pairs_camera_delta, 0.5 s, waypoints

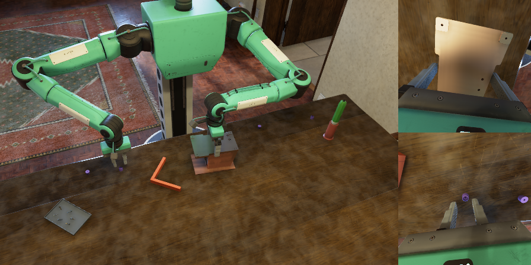R -332 125 1348, -2 70 71, -93 24 -26, 32. L 59 44 1329, -1 70 71, -21 -70 69, 110. Camera 1096, 2 -71 -71

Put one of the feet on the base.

R: position x=-1 y=+13 z=+9 rotation rx=-0.1 ry=-0.1 rz=+0.2 | L: position x=+49 y=-19 z=-19 rotation rx=-1.2 ry=+5.2 rz=-0.6
